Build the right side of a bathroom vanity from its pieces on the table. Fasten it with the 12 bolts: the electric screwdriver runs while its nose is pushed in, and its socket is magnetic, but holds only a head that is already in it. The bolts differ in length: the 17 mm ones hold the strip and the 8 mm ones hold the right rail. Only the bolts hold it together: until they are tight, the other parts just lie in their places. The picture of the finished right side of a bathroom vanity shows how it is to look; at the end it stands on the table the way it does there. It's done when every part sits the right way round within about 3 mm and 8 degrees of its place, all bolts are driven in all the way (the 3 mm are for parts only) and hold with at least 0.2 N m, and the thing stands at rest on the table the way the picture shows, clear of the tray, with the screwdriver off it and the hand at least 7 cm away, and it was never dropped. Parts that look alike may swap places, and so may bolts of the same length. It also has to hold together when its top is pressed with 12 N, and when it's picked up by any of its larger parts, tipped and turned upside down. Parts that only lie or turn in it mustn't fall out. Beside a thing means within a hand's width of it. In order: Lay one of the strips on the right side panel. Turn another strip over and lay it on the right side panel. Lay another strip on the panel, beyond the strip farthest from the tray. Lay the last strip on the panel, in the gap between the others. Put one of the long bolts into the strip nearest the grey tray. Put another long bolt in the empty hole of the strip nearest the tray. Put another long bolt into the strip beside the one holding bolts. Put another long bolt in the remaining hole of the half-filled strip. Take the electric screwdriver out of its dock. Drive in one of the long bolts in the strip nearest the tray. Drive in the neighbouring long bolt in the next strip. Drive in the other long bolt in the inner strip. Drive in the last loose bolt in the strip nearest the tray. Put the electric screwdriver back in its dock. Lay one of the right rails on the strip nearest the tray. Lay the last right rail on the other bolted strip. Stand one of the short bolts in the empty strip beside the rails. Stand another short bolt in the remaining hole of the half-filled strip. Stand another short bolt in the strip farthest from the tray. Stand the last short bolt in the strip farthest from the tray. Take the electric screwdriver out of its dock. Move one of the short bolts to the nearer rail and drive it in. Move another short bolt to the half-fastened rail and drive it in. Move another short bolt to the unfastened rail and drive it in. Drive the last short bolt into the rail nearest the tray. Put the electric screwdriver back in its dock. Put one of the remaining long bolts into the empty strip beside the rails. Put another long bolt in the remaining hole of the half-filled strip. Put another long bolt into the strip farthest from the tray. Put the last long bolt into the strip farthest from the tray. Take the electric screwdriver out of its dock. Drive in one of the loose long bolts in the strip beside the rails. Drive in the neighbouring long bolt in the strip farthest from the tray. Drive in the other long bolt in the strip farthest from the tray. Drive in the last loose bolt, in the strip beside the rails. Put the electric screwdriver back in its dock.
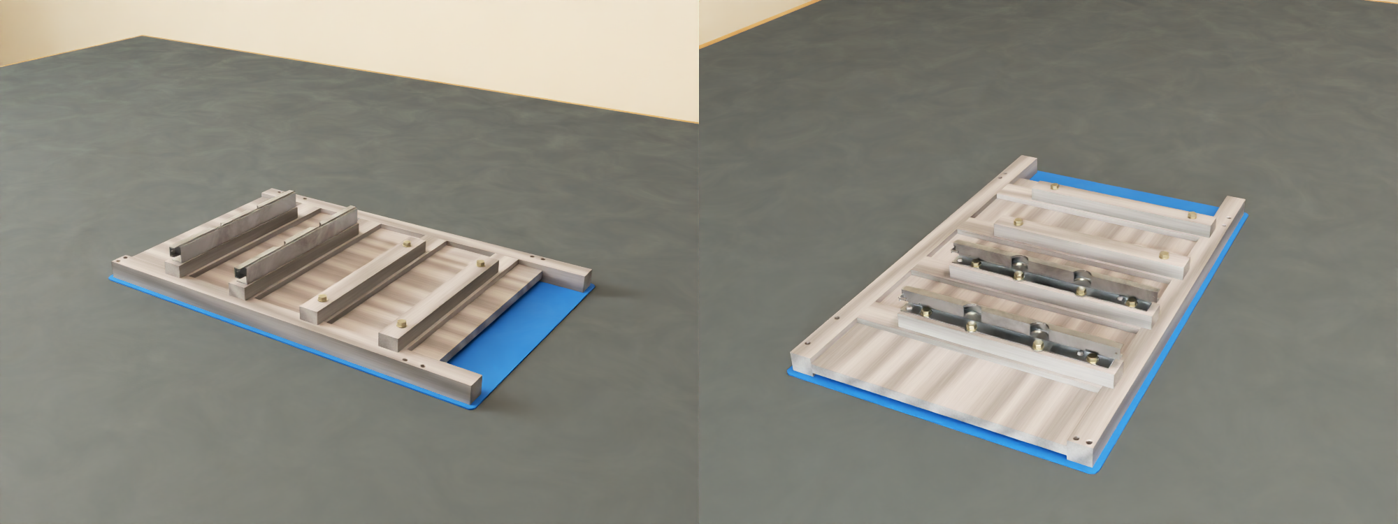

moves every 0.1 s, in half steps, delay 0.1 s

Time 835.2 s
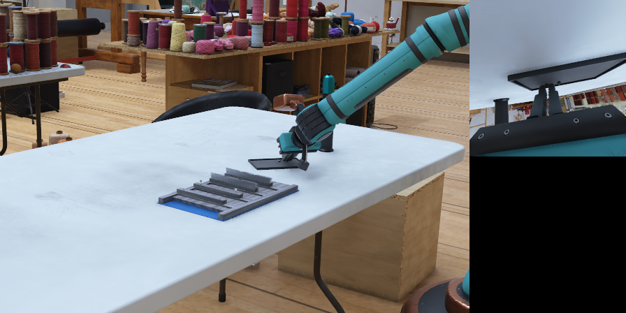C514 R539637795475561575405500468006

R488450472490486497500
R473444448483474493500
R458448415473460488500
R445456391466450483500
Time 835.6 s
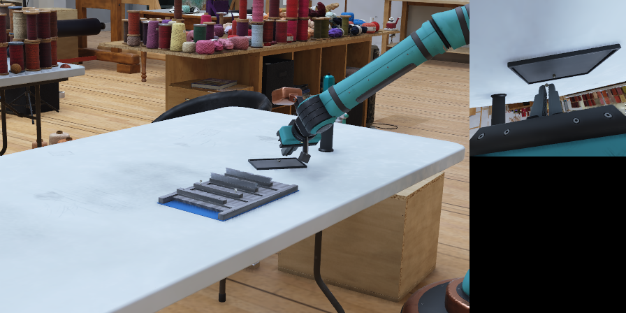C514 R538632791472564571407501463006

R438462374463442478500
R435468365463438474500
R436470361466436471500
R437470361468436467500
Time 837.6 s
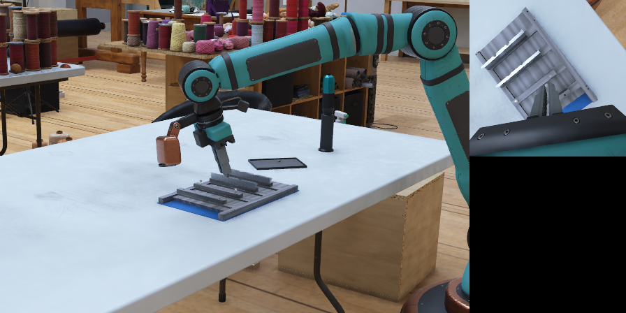C514 R495622692530593519550501413006

R474534442515466480500
R487536466
R496526485
hold
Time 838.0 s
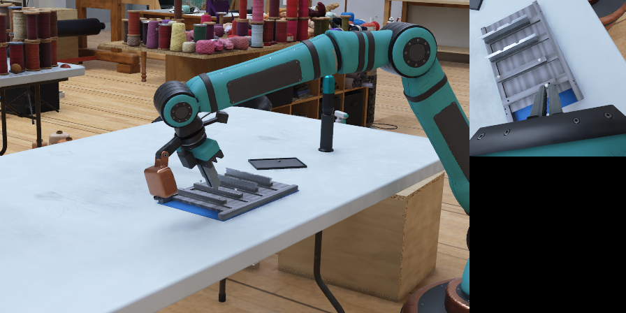C514 R490627681537586535567501426006

hold
R502500500
hold
hold
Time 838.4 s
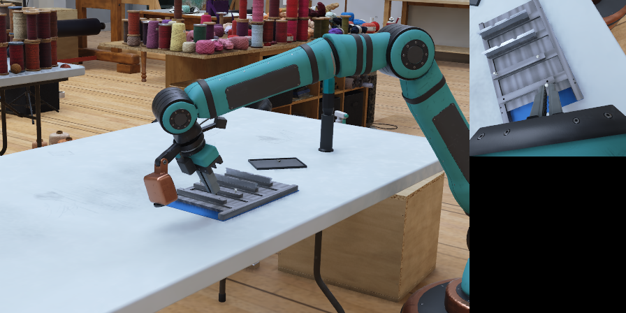C514 R490629680537586535568501427006

hold
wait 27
R504500503
R507504505
R509506507
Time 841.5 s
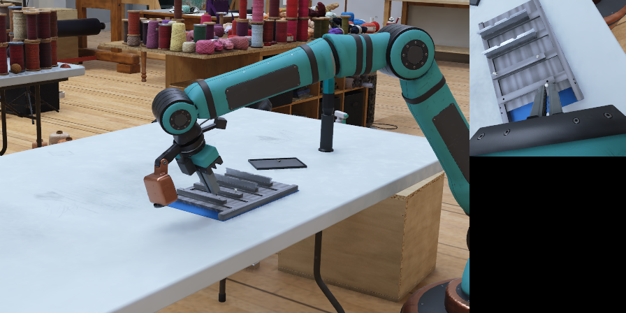C514 R490629680537586535568501427006

R511506510
R511504510
R511504508
R507504505
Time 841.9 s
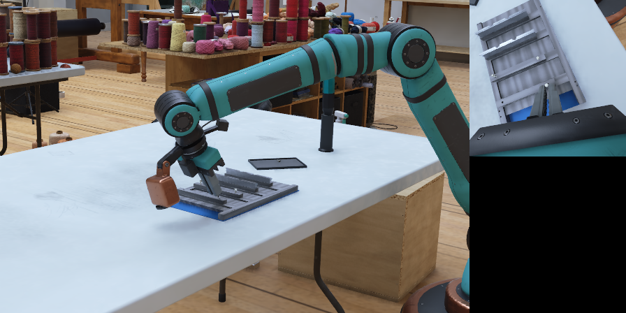C514 R491630682537586535568501427006

R506504503
hold
R502500500
R502500500
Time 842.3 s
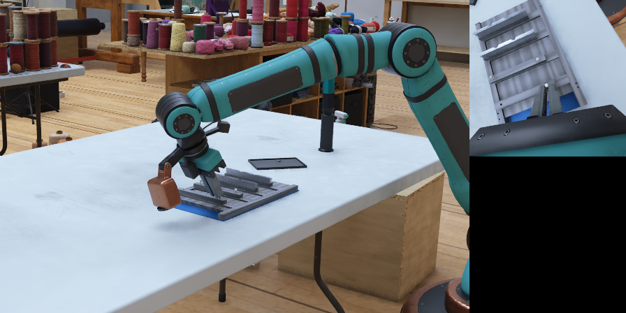C514 R492632682537586535568501427006

R502500500
R502502500
hold
R502502500
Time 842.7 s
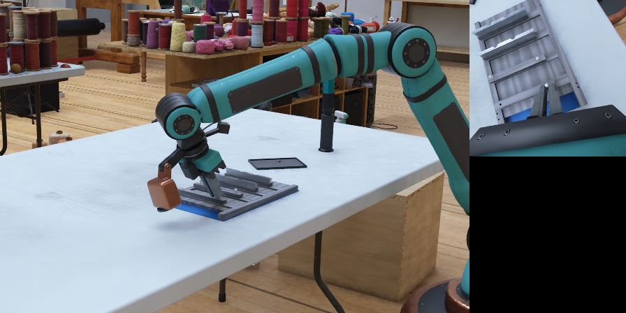C514 R492632682537586535568501427006

R504504501
R504504501
R504504501
hold
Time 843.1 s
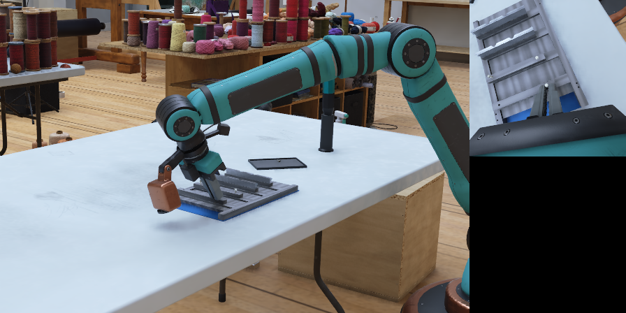C514 R492633682537586535568501427006

hold
hold
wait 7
R502496500500500498514
R502496500500500498504
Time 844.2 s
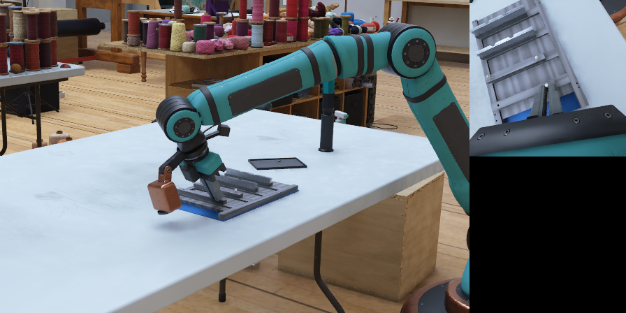C514 R492634682537586535568501427006

hold
hold
hold
hold
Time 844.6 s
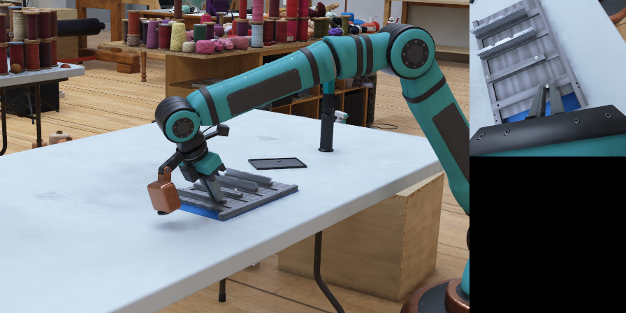C514 R492633682538586536568500427010

R502494500
R502486500
R502476500500500502504
R504468501
